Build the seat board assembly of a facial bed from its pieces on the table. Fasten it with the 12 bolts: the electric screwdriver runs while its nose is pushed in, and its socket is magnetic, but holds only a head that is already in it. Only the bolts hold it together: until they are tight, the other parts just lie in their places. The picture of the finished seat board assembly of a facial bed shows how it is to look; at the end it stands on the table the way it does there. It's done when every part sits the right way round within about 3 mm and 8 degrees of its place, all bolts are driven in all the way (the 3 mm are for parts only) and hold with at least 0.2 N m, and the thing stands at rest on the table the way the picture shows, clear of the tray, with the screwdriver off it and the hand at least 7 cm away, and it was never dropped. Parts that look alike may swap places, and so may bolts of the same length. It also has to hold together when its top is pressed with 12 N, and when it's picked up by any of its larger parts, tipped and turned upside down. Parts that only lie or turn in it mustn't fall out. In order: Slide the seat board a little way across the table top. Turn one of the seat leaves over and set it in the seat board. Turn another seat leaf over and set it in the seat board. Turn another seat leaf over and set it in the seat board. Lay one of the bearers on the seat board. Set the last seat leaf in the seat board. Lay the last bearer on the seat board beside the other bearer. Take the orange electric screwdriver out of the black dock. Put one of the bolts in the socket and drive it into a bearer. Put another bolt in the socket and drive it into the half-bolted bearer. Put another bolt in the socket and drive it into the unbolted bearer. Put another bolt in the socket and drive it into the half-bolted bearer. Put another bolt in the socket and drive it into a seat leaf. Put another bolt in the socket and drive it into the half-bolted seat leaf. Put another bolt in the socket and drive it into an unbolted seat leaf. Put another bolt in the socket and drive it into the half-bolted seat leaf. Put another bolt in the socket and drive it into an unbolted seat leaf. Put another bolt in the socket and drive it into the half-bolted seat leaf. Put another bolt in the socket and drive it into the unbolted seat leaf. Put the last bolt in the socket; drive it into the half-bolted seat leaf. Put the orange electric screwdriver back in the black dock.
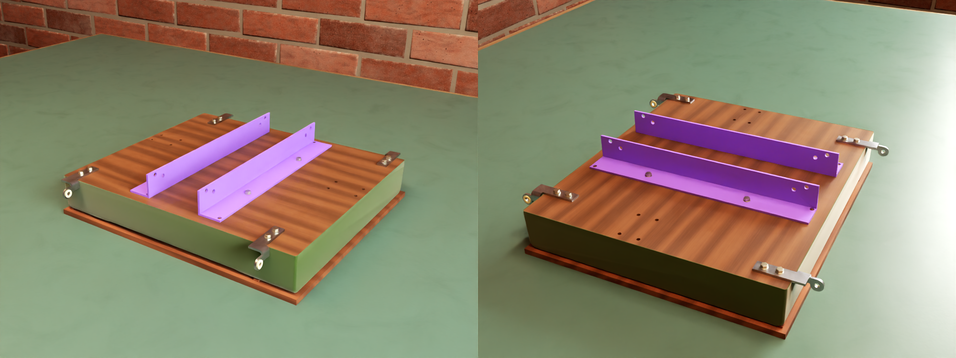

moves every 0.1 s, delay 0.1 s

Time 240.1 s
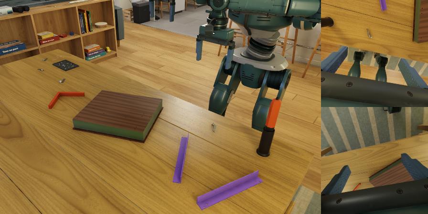C532 R504580575501600500575499434110e502558643 L549596477500600499423501564110e621543459

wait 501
B500499500
B501497500
B502494500
B503491500
B503489500
B504487500
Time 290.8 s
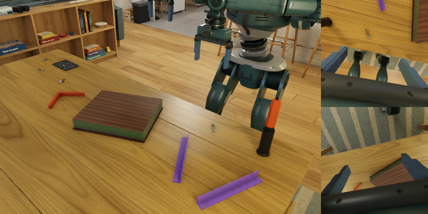C532 R501580576501600500575500434110e499558644 L547596478499600499423500564110e619543460

B505485500
B506482500
B506480500
B506478499
B507476499
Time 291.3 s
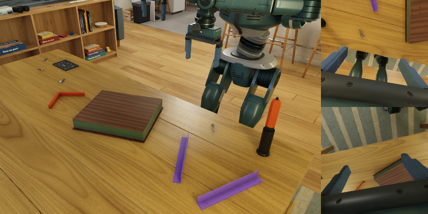C532 R493580579501600500575500434110e491558648 L538596482500600499423501564110e611543463

B508474500
B509472500
B509470500
B510469500
B510468500
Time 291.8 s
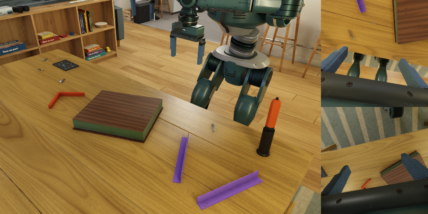C532 R479580586501600500575500434110e477558654 L524596488500600499423501564110e596543470

B510466500
B511464499
B511464499
B511463500
B512462500
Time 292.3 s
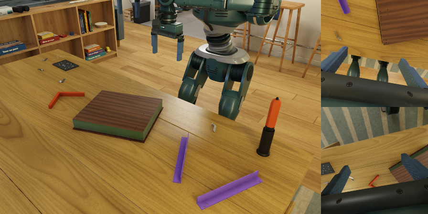C532 R461580594501600500575499434110e459558662 L506596496500600499423501564110e578543478

B512461500
B512461500
B512460500
B512460499
B512460499
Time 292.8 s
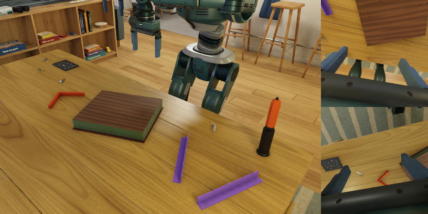C532 R440580603501600500575500434110e439558671 L485596505500600499423501564110e558543487

B512460500
B512461500
B512461499
B512461499
B512462500
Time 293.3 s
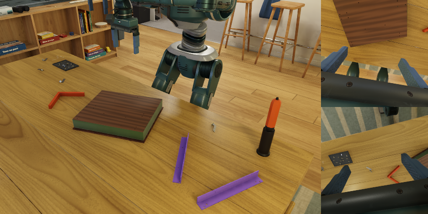C532 R420580613501600500575499434110e418558681 L464596515500600499424501565110e537543496

B512463500
B511464500
B511465500
B510467500
B510468499
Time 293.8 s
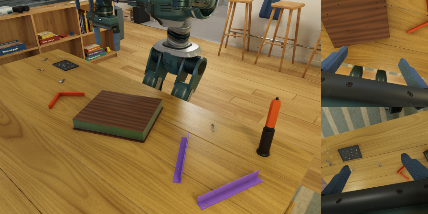C532 R400580621501600500575499434110e399558690 L445596523500600499424501565110e517543504

B509469499
B509470500
B508472500
B508474500
B508477500
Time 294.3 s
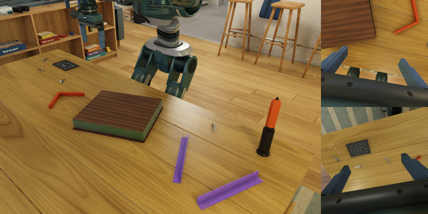C532 R384580629501600500575499433110e383558697 L429596531500600499424501565110e501543512

B507479500
B506481500
B505482500
B504484500
B504487500
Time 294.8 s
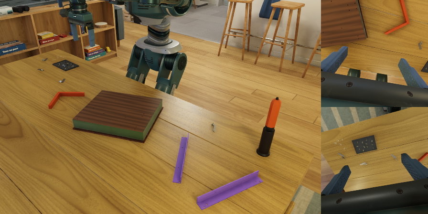C532 R373580634501600500575499433110e372558702 L418596535500600499424501565110e490543517

B504490500
B503492499
B501494499
hold
hold
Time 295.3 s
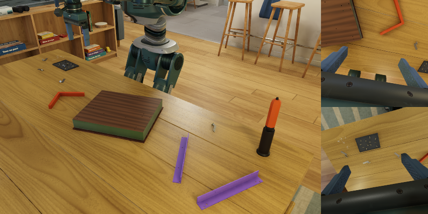C532 R368580636501600500574499433110e367558705 L412596538500600499424501565110e485543519

hold
hold
hold
hold
hold
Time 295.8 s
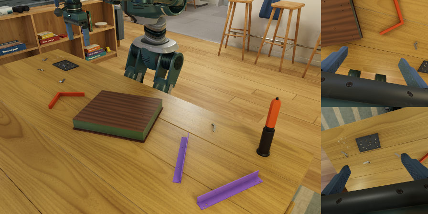C532 R368580636501600500574499433110e367558705 L413596538500600499424501565110e485543519

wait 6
R500502500 L500502500
R500508500e500508500 L500508500e500508500
R500515500e500516499 L500515500e500516500
R500517500e499519499 L500518500
R500514500e500515499 L500513500
L500506500
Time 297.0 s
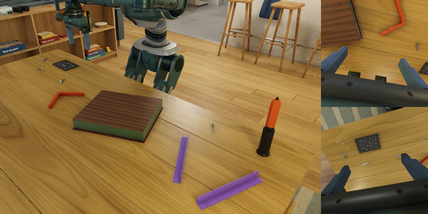C532 R368586636501600500574499433110e367564705 L413602538500600499424501565110e485549519

hold
hold
hold
hold
hold
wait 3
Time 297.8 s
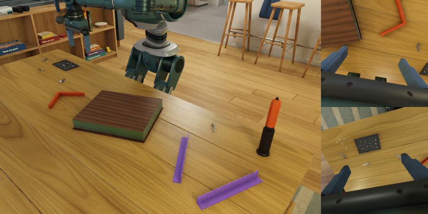C532 R368587636501600500574499433110e367565705 L413603538500600499424501565110e485550519

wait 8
L501501497
L504505491499499500500
L508510481498497501500
L513515469496495501500
L517518461495495502496
L520519458495494502500
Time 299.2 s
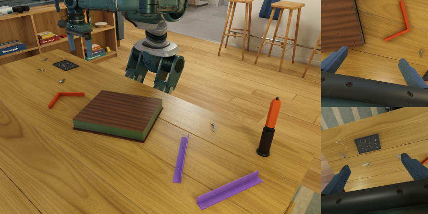C532 R368587636501600500574499433110e367565705 L416607530499600495421502561110e489552516

L522520457495493502500
L521521457494494502500
L521523456494494502500
L520524455494493503500
L520524455494493503497
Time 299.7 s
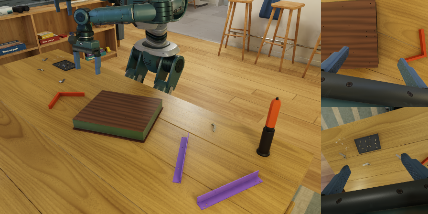C532 R368587636501600500574499433110e367565705 L427619506496599485414504552106e504557512

L520523456494494503500
L519522457495494503500
L519521457495494503500e514507499
L519521457494494503500
L519520458494494504500
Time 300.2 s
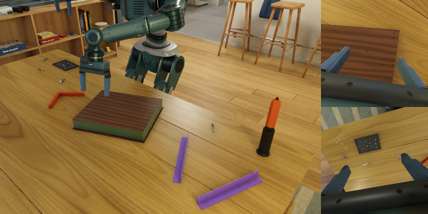C532 R368587636501600500574499433110e367565705 L438632482493596475409504540103e513563510

L518521458495494504497
L516520458495494504500
L513518464495495503500
L510512474497496502500
L506507485498498502500
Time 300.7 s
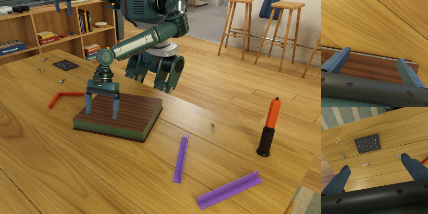C532 R368587636501600500574499433110e367565705 L447643459490593465405501530100e517569510

L502503494
hold
hold
hold
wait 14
L499503500
